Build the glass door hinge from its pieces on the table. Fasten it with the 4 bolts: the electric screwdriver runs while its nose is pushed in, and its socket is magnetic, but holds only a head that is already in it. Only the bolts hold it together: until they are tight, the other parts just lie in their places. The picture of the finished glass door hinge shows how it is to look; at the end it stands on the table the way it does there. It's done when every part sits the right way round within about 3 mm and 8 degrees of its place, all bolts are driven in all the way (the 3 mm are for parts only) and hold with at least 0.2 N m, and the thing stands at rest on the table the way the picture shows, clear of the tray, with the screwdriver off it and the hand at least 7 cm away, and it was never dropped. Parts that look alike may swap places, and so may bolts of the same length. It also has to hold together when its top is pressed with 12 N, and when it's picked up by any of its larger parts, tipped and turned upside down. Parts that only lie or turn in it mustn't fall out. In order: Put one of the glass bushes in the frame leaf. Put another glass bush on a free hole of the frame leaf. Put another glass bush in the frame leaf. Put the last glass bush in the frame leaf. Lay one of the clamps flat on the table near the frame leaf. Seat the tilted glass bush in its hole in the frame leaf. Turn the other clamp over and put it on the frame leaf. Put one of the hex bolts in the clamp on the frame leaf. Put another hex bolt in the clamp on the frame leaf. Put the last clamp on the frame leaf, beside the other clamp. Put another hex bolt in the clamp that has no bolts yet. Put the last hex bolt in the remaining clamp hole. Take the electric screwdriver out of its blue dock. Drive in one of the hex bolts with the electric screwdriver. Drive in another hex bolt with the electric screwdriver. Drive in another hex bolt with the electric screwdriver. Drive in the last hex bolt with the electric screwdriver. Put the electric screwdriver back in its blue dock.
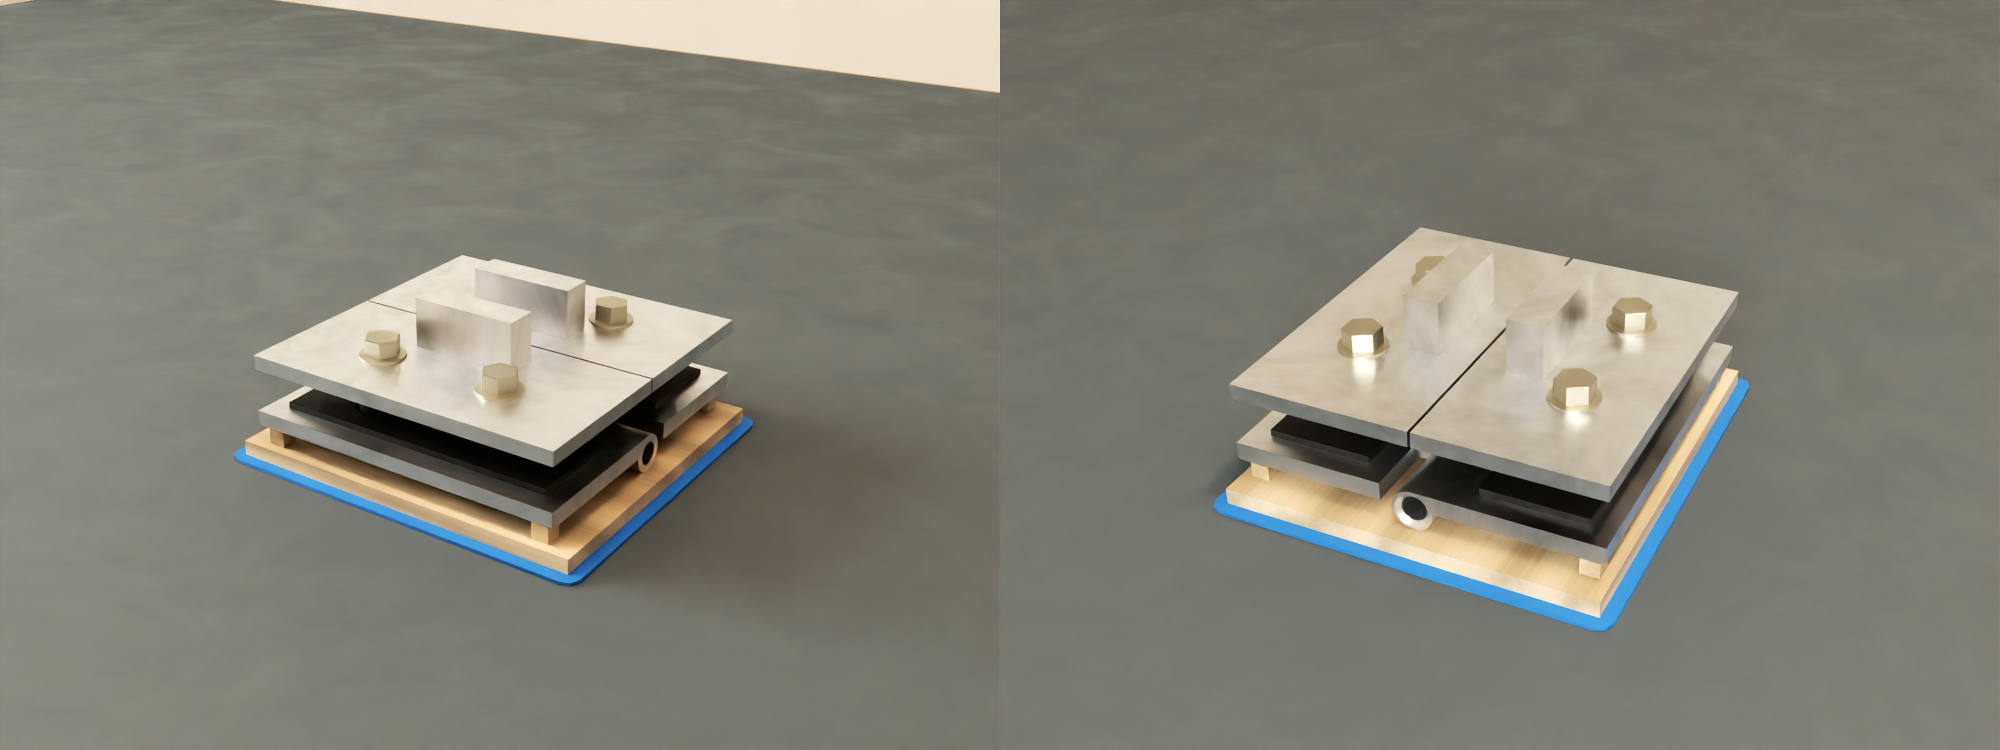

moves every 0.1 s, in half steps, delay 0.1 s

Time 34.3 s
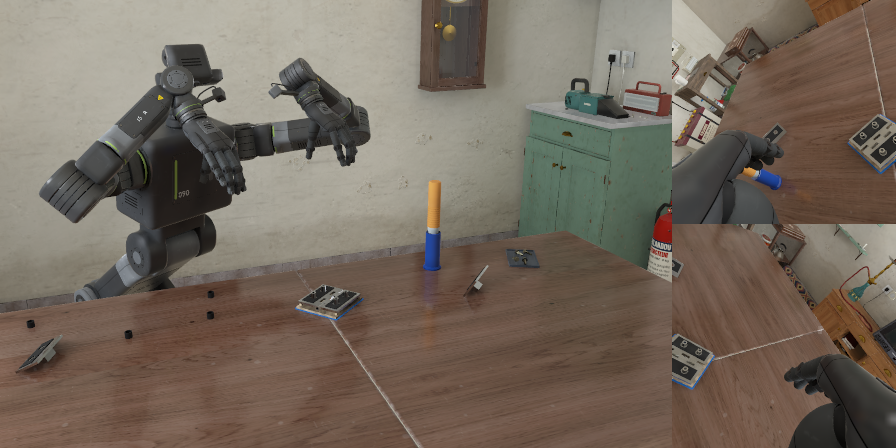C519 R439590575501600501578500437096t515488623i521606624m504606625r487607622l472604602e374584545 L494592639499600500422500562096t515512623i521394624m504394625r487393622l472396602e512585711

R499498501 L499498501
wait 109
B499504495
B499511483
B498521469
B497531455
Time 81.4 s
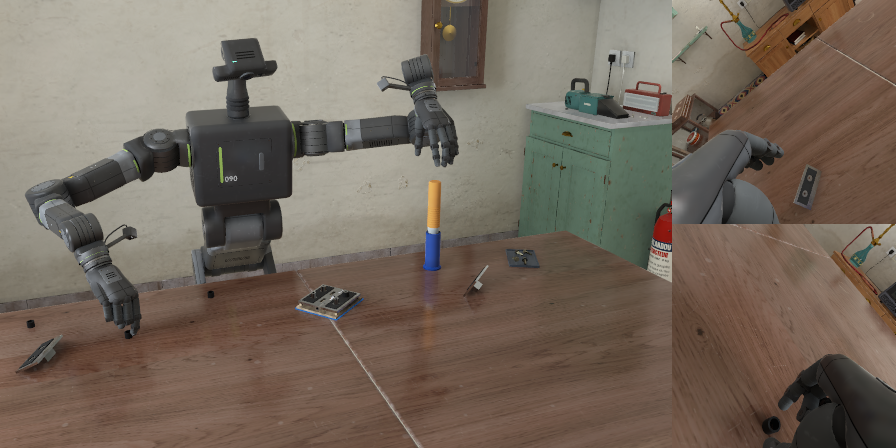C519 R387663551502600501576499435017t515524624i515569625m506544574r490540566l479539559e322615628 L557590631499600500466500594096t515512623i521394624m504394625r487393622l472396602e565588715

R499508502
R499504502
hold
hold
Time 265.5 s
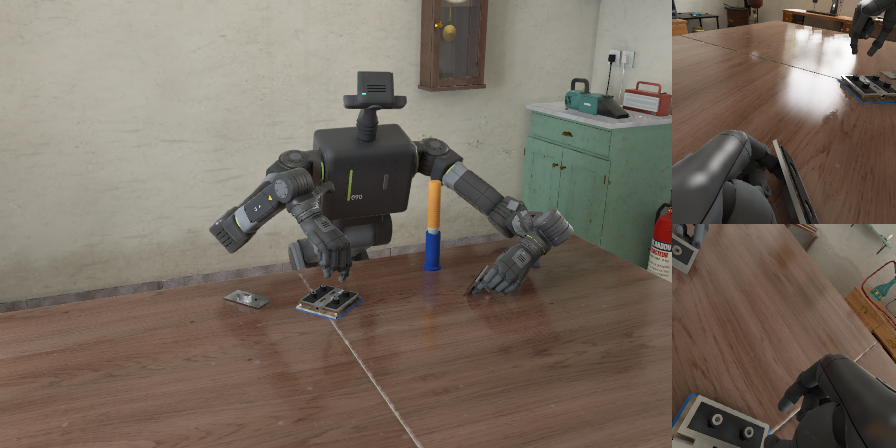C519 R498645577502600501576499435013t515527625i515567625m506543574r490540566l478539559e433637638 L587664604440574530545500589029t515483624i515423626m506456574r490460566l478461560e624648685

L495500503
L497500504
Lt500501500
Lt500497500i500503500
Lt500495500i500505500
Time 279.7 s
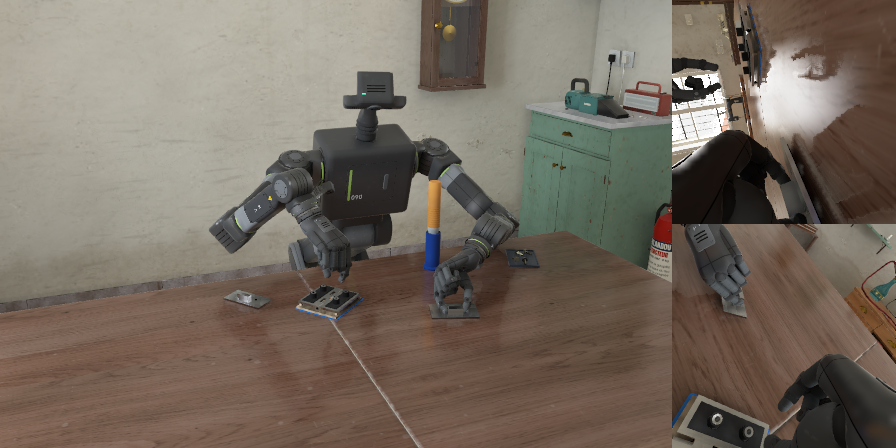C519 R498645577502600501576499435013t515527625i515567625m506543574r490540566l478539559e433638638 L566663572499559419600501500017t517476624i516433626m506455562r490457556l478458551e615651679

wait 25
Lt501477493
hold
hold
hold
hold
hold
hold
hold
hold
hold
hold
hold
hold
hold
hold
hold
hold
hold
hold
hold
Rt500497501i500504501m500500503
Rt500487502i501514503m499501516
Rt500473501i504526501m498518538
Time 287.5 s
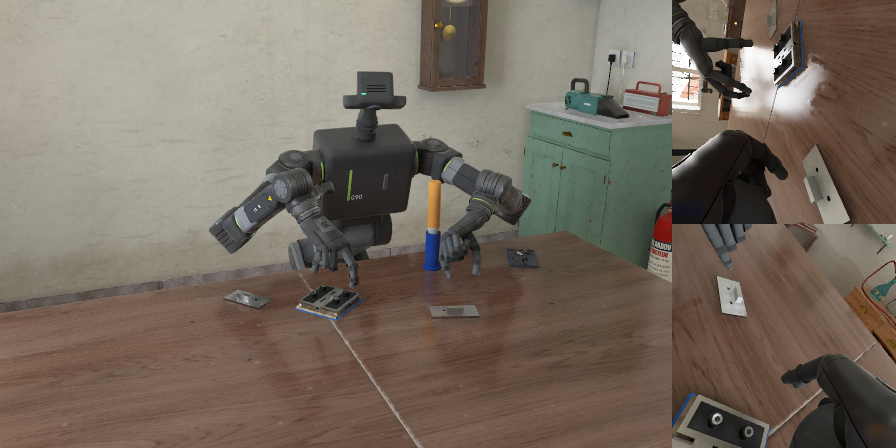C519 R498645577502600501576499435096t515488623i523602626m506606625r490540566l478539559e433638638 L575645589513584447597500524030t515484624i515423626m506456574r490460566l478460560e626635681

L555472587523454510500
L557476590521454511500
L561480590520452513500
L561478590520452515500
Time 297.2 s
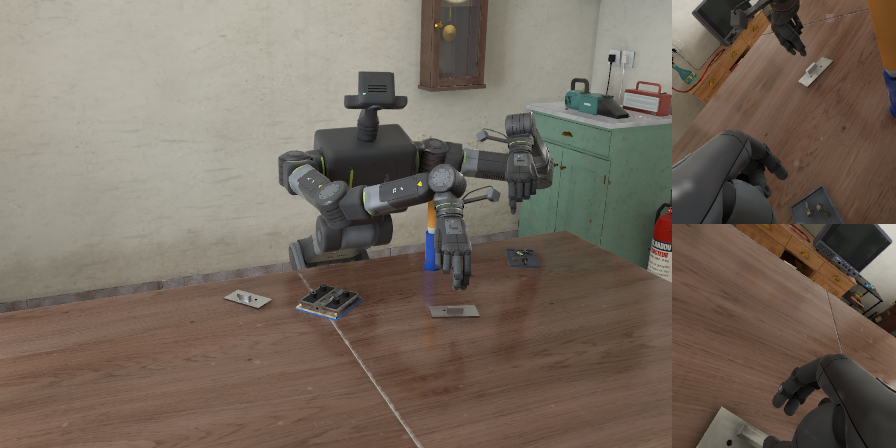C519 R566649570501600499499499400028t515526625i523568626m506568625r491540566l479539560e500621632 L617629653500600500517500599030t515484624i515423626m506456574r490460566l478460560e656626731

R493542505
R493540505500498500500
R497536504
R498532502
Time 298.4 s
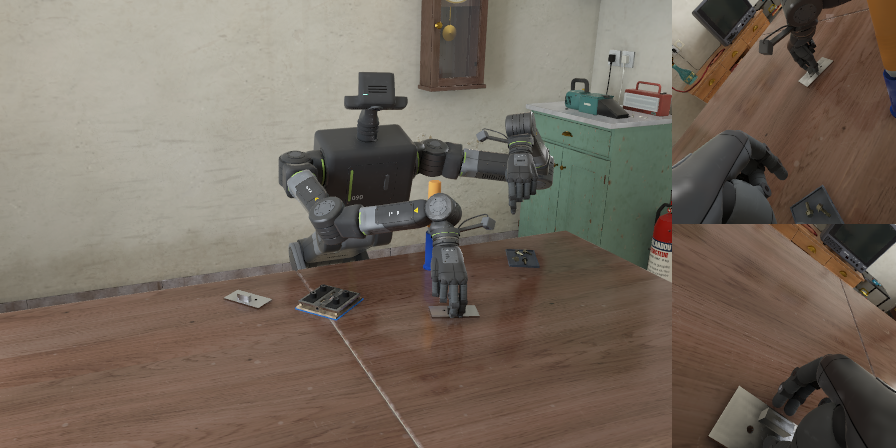C519 R566664571501600500500500400028t515526625i523568626m506568625r491540566l479539560e497631632 L617629653500600500517500599030t515484624i515423626m506456574r490460566l478460560e656626731

Rt500506500i500494500m500495500
hold
Rt500506500i500494500m500495500
Rt500505500i500494500m500495500
Rt500505500i500494500m500495500
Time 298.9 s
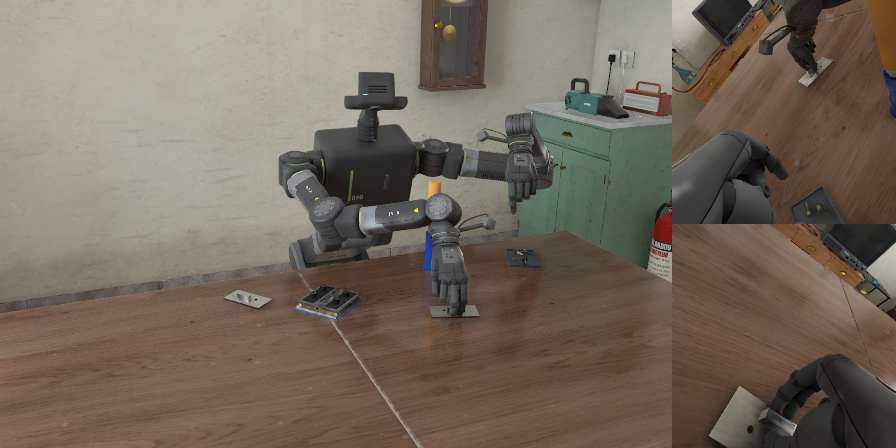C519 R566664571501600500500500400015t515532625i523561626m506563625r491540566l479539560e497631632 L617629653500600500517500599030t515484624i515423626m506456574r490460566l478460560e656626731

Rt500505500i500494500m500495500
Rt500506500m500495500
Rt500501499i500499499m500495500
Rt500505498i500496498m500499499
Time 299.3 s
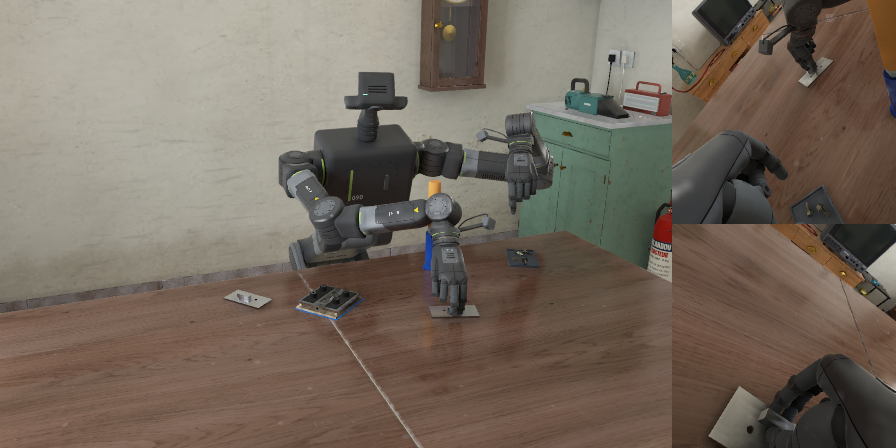C519 R566663571501600500500500400008t515535625i524557626m506558626r491540566l479539560e497631632 L617629653500600500517500599030t515484624i515423626m506456574r490460566l478460560e656626731

Rt501511496i499493497m500496497r499500499l500500498
Rt501518494i498490497m500494496r500500497l500500497
Rt502520493i497489496m500492496l501500497
Rr500500497l501500497
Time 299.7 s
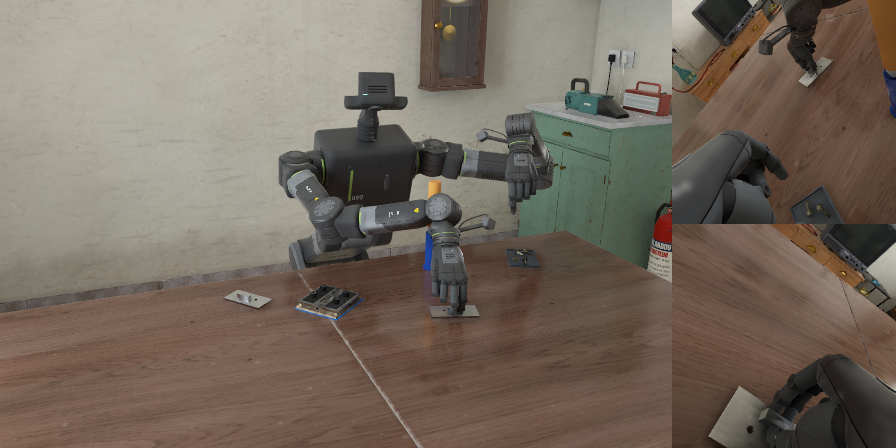C519 R566664571501600500500500400006t515536625i524557626m506557625r490540564l479539558e497631632 L617629653500600500517500599030t515484624i515423626m506456574r490460566l478460560e656626730

Ri498489496r500500497
Rl500500498
Rr500500497l500500498
R498496502l500500498
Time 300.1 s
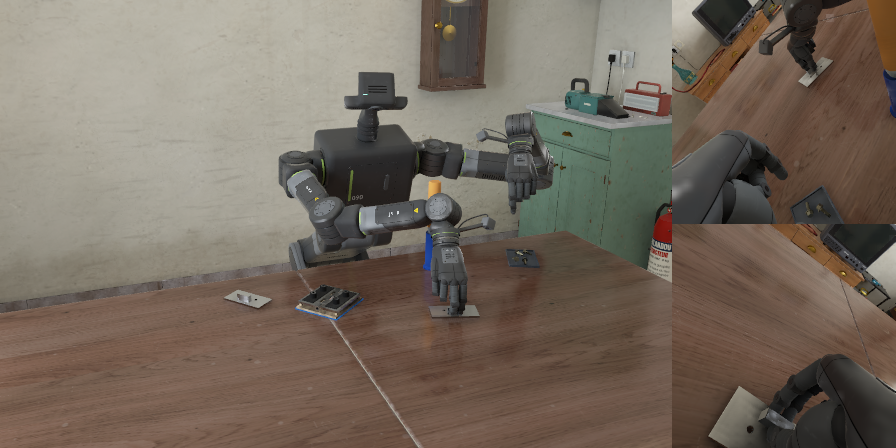C519 R565664571501600500500500400005t515536625i524556626m507557625r491540560l479539554e497631632 L617629653500600500517500599030t515484624i515423626m506456574r490460566l478460560e656626731

R498490502r500501497l500501498e502488500
R498480502l500501498
R491466503498498500500
R483454505498494500500r499501499l500501499
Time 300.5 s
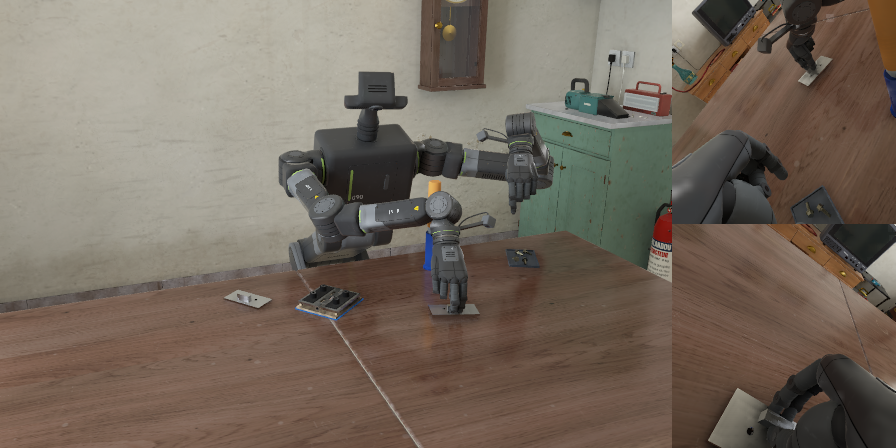C519 R565661571501600499501499400005t515536625i524556626m507557625r491540557l479540552e496629632 L617629653500600500517500599030t515484624i515423626m506456574r490460566l478460560e656626731

R469444507498488500500
R456438511498484498500r499501499l500501499
R437436517498478500500t503519493r500501499l500501499
R424440521496472499500r500502499
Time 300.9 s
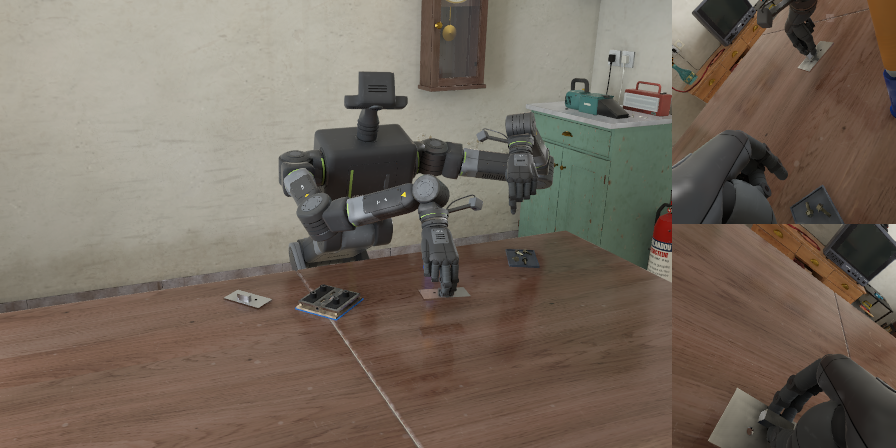C519 R557649573502600498512497401005t515536625i524556626m507557625r490542556l478541551e485627629 L617629653500600500517500599030t515484624i515423626m506456574r490460566l478460560e656626731

R413450525496466499500
R407462528496464499500e387508495
R401478527496462499500
R395488526496462497500
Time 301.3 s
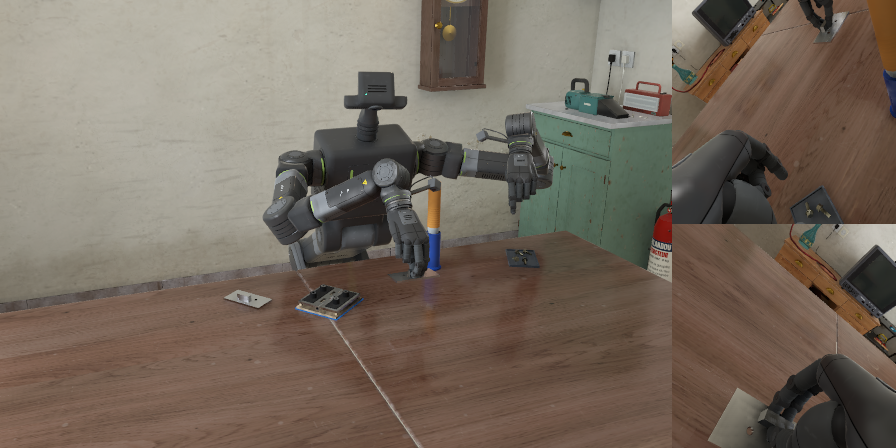C519 R539642577503600494536493407005t515536625i524556626m507557625r490543556l478542551e462629627 L617629653500600500517500598030t515484624i515423626m506456574r490460566l478460560e656626731

R391496526496460497500
R393496526496460497500
R399496527496460497500
R405498528497462495500
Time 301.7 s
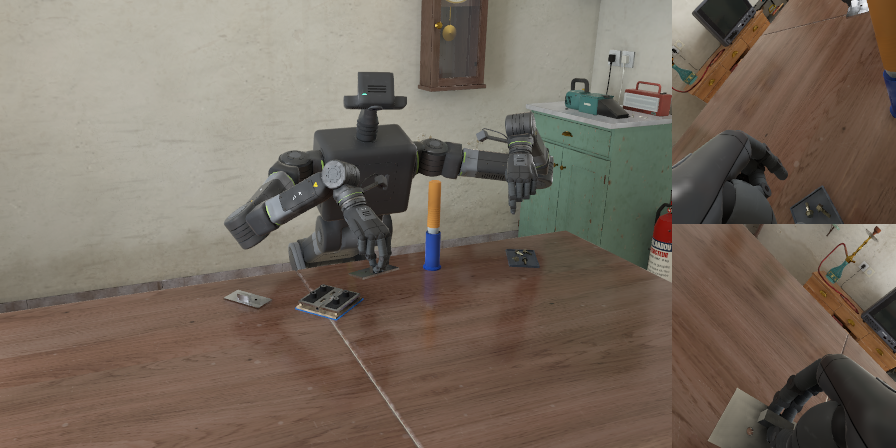C519 R520642582506599492557490418005t515536625i524556626m507557625r490543556l478542551e444633632 L617629653500600500517500599030t515484624i515423626m506456574r490460566l478460560e656626731

R407506528497464495500
R411514525499466496500e410504557
R422520522498470498500
R432520520498474498500t504519493
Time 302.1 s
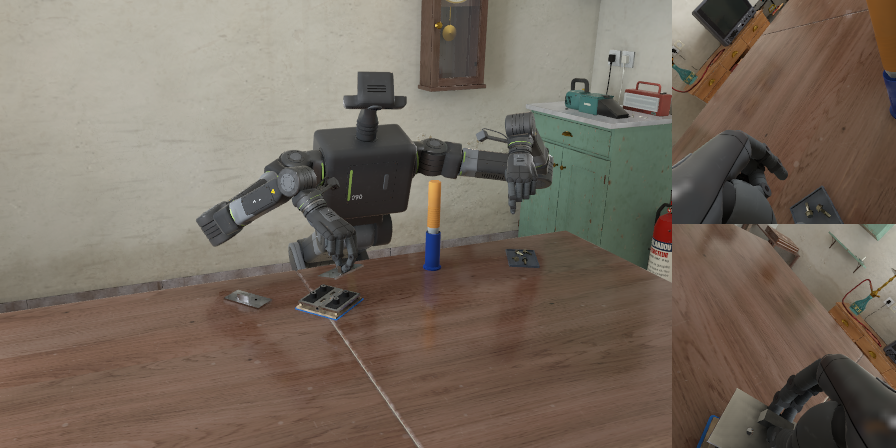C519 R500644587511599491577486437005t515536625i524556626m507557625r490543556l478542551e419635646 L617629653500600500517500598030t515484624i515423626m506456574r490460566l478460560e656626731

R443524516498478498500
R454522511498484498500
R471524508500490498500
R485522506
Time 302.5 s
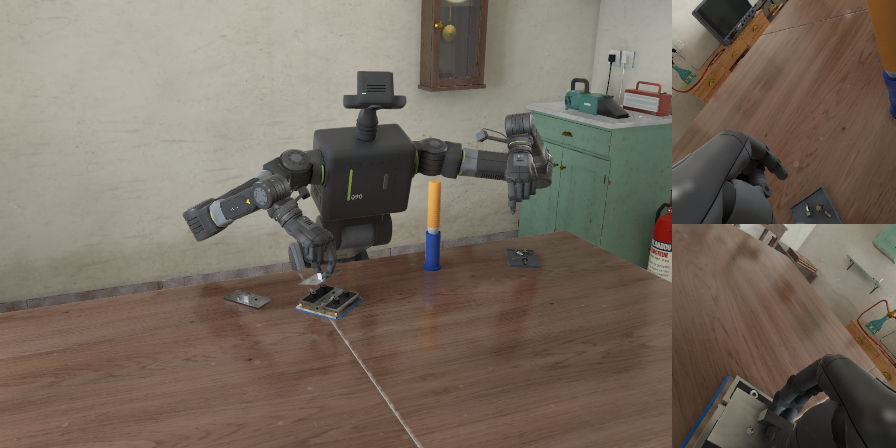C519 R490650590514599492583484447005t516536625i524556626m507557625r490543556l478542551e411635654 L617629653500600500517500599030t515484624i515423626m506456574r490460566l478460560e656626731

R495518503502498500500
R498510502
R500502502
hold
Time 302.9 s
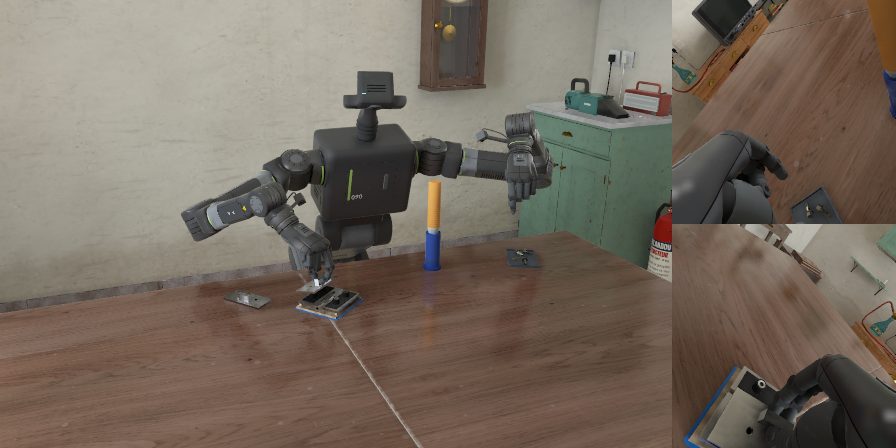C519 R490653590514599492584484448005t516536625i524556626m507557625r490543556l478542551e410636655 L617629653500600500517500599030t515484624i515423626m506456574r490460566l478460560e656626731

hold
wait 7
R502498502500502498500
R501500504501506496500
R501504504501506496500
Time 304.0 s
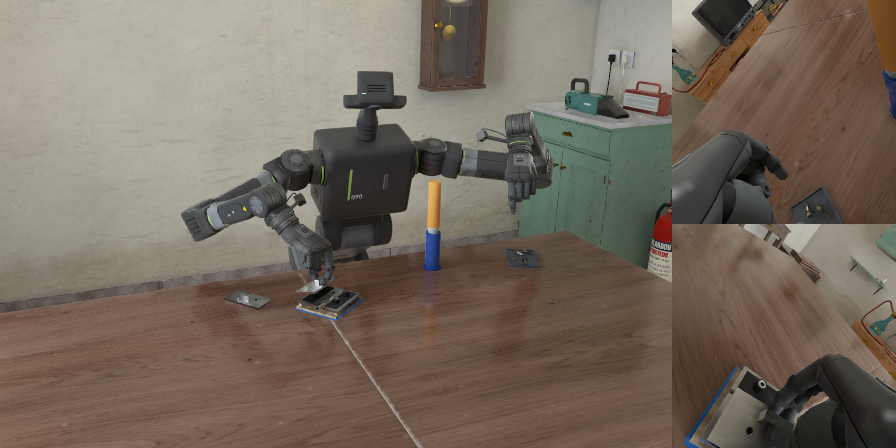C519 R490654590515599493583483447005t516536625i524556626m507557625r490543556l478542551e410636655 L617629653500600500517500599030t515484624i515423626m506456574r490460566l478460560e656626731

R501502504
R503502505
R504498503
R504498503
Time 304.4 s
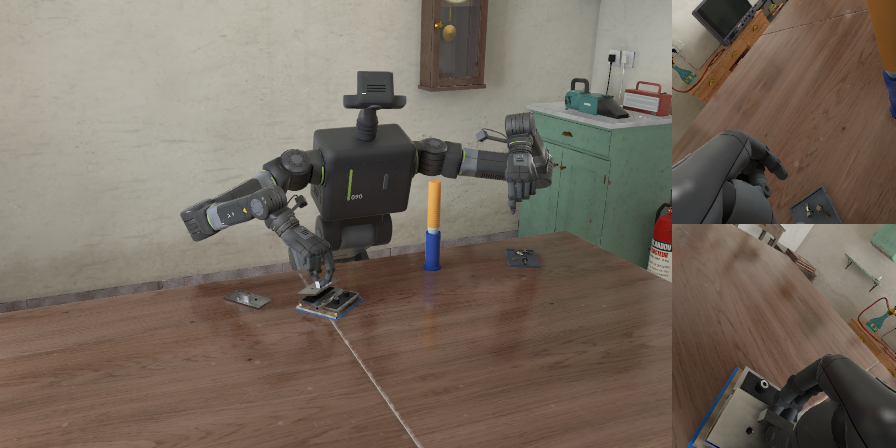C519 R491655590516598493582483445005t516536625i524556626m507557625r490543556l478542551e409637656 L617629653500600500517500599030t515484624i515423626m506456574r490460566l478460560e656626731

R504496503
R502498500
R501498496
R501498496
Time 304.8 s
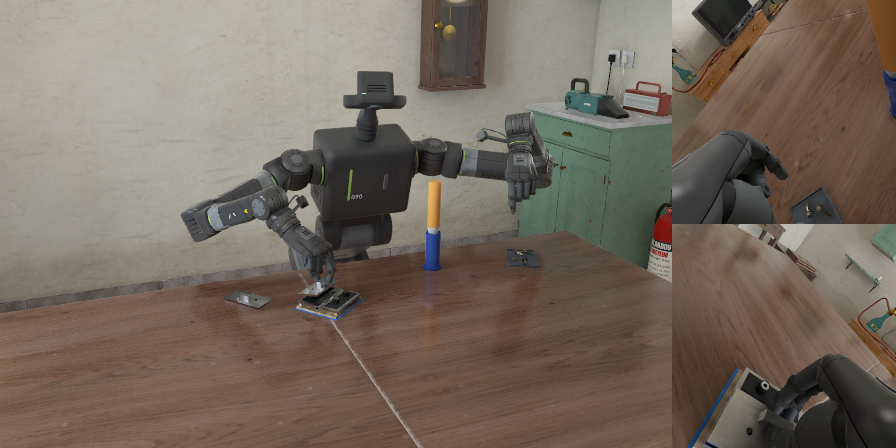C519 R491655590516598493582483445005t516536625i524556626m507557625r490543556l478542551e410637655 L617629653500600500517500599030t515484624i515423626m506456574r490460566l478460560e656626731

hold
R502496502500498500500
R505496505500496500500
R505496505500494500500
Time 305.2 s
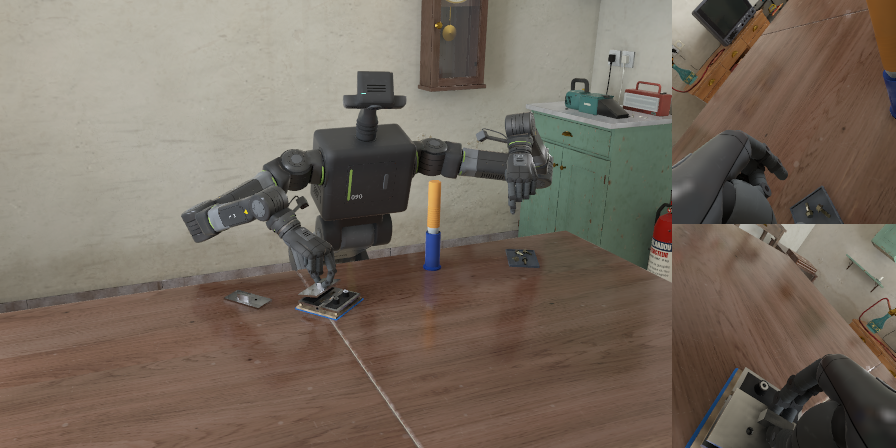C519 R491655590516598493582483446005t516536625i524556626m507557625r490543556l478542551e410637655 L617629653500600500517500599030t515484624i515423626m506456574r490460566l478460560e656626731

hold
R504496503500502500500t504520493
R504496499500512500500
R502496498502512502500
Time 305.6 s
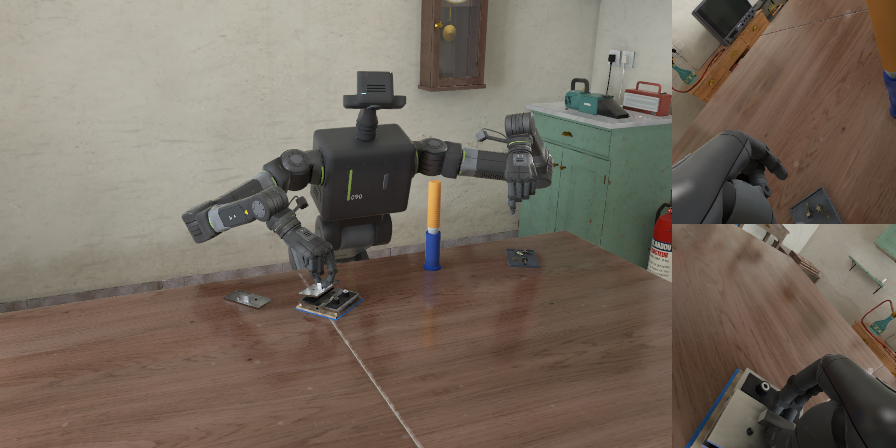C519 R492655590516599493583483446005t516536625i524555626m507556625r490543556l478542551e411637655 L617629653500600500517500598030t515484624i515423626m506456574r490460566l478460560e656626731

R502496498503504505500
R504496501505498507500i497491497
R506494503505496507500
R506494503505496509500
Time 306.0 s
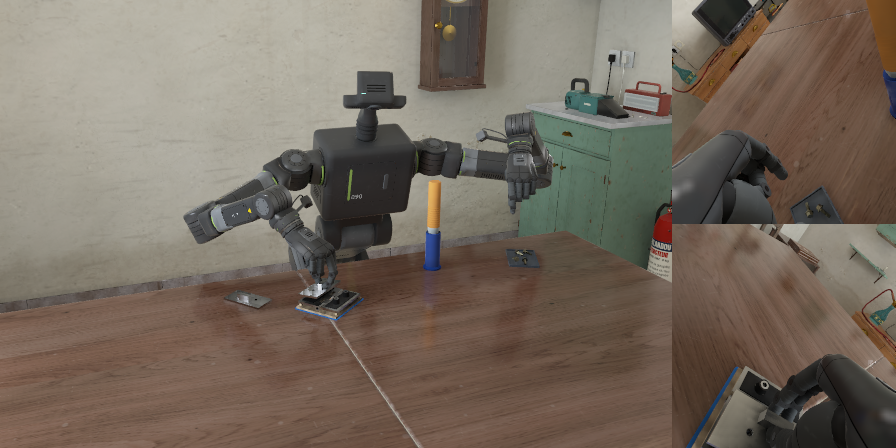C519 R492655589512599496582488444005t515536625i524555626m507557625r490543556l478542551e412637653 L617629653500600500517500599030t515484624i515423626m506456574r490460566l478460560e656626731

R504496503504498511500
R504498503506500511500
R502498500507500509500
R500498502505500507500
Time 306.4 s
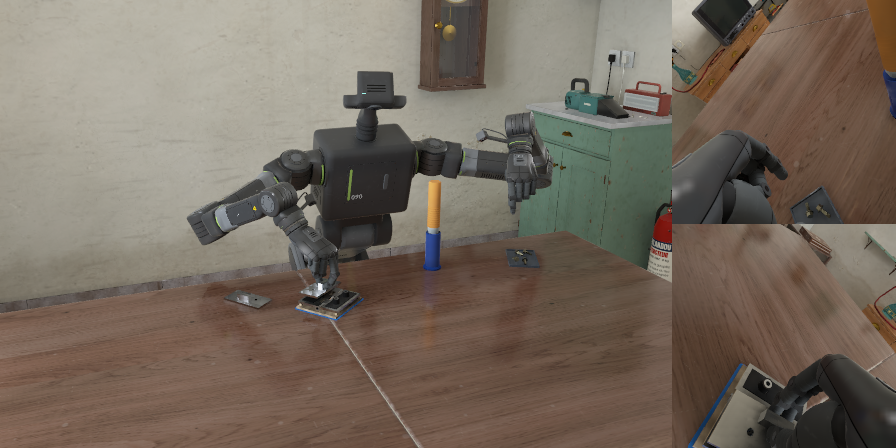C519 R492656590505600500583496444005t515536625i523556626m507557625r490543556l478542551e415637650 L617629653500600500517500599030t515484624i515423626m506456574r490460566l478460560e656626731

R500498502503500507500
R497498504503500507500
R500498502
hold
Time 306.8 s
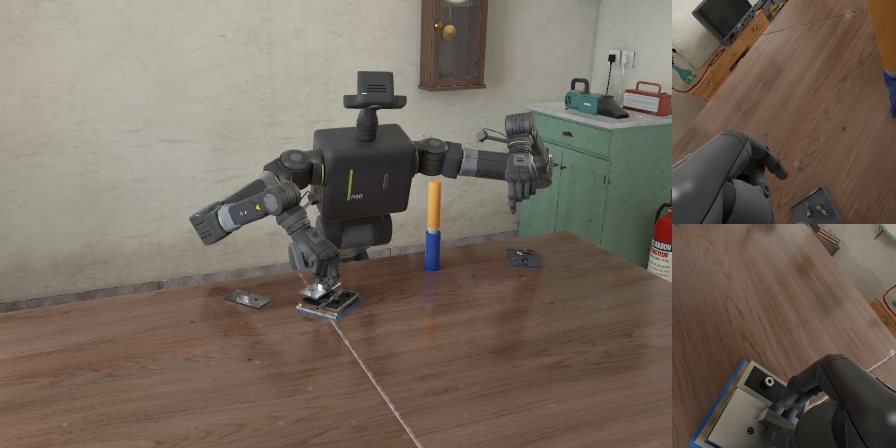C519 R492656590500600502583501445005t515536625i523556626m507557625r490543556l478542551e417636648 L617629653500600500517500599030t515484624i515423626m506456574r490460566l478460560e656626731

Rt504519493i499489496
hold
hold
R499498504i497490496
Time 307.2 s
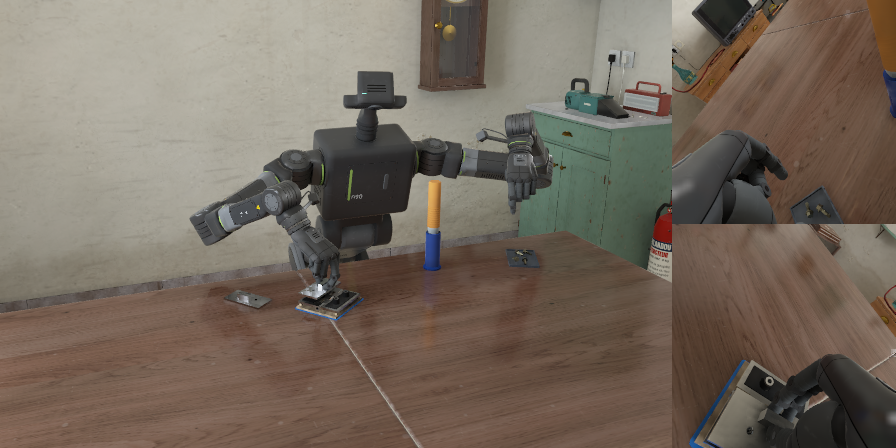C519 R492656589500600502583501445005t516536625i525556626m507557625r490543556l478542551e418636647 L617629653500600500517500599030t515484624i515423626m506456574r490460566l478460560e656626731

hold
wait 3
Rt502512496i499494498m499495498
Rt500502500i500499500m500499500
Rt500499500i500501500m500501500
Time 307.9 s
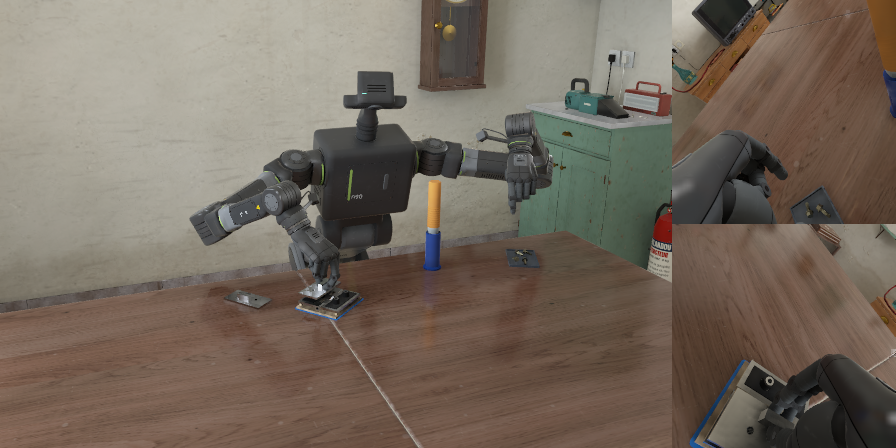C519 R492656590500600502583501445006t516536625i524556626m507557625r490543556l478542551e418636648 L617629653500600500517500599030t515484624i515423626m506456574r490460566l478460560e656626731

R499500504t500499500i500501500m500501500
Rt501498499i500502499m500502499
Rt501498500i500502500m500502500
Rt500496500i500506500m500505500r500499502l500499502
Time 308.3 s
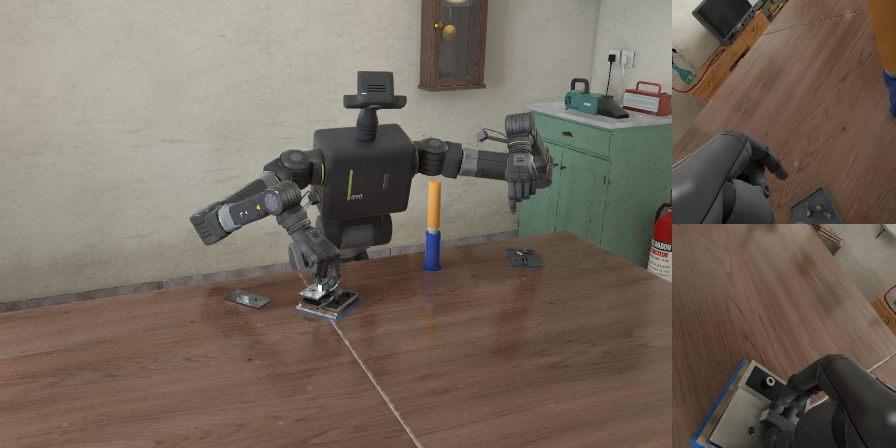C519 R492656590500600502583501445010t516534625i524559626m507560625r490543556l478542551e418636648 L617629653500600500517500599030t515484624i515423626m506456574r490460566l478460560e656626731

Ri499506499m500504500r500499504l500499503
Rt499499500i499503499m500502500r500497505l501498506
Ri500500499m500499500r500499506l500499504
R498496502497500495500r500500504
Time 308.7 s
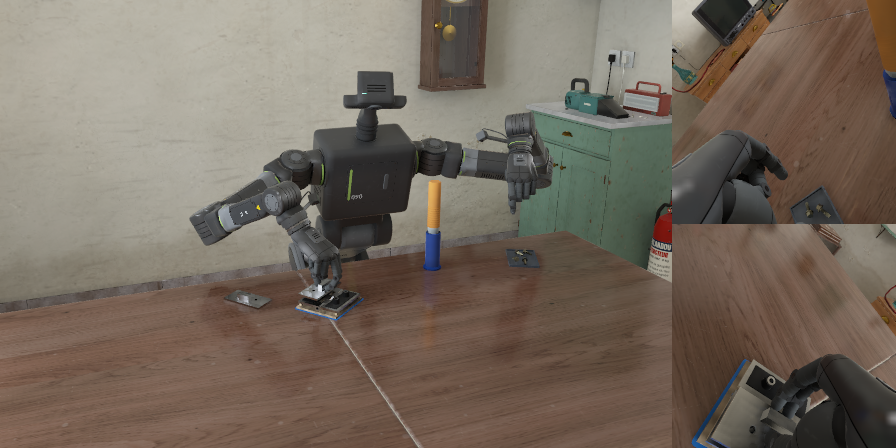C519 R492656590500600503583501445018t515531625i523564625m507564625r490541560l478540555e418636648 L617629653500600500517500599030t515484624i515423626m506456574r490460566l478460560e656626731

R498496502492500489500i500499500r500501503l500500502
R495496503486502484500r500500502
R495500505485502481500
R495500505485500479500t500498500i500501500m500502500r500499501l501500501
